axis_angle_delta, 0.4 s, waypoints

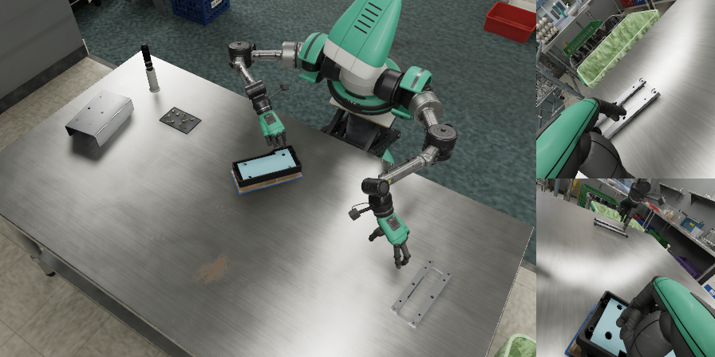R 524 -105 107, -3 27 -96, 57 79 21, 0, tips 21 44 80, 18 47 124, 6 44 75, -10 40 66, -22 39 60. L 724 391 103, 4 0 -100, -30 -95 -1, 96, tips 15 12 123, 24 -105 124, 6 -105 125, -10 -41 66, -21 -38 59. Base. Camera 1531 500 1349, -53 -35 -77, -55 84 -1

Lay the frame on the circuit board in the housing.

right position: 0.1 0.0 0.0; rotation: -0.32 -0.93 0.15 0.4; thumb: 0.0 0.0 0.0; index: 0.0 0.0 0.0; middle: 0.0 0.0 0.0; ring: 0.0 0.0 -0.1; little: 0.0 0.1 -0.1
left position: 1.1 1.6 -2.2; rotation: 0.00 0.16 0.99 9.0; thumb: 0.0 0.0 0.0; index: 0.0 0.0 0.0; middle: 0.0 0.0 0.0; ring: 0.0 0.0 0.0; little: 0.0 0.0 0.0
base: 0.0 -0.1 0.0
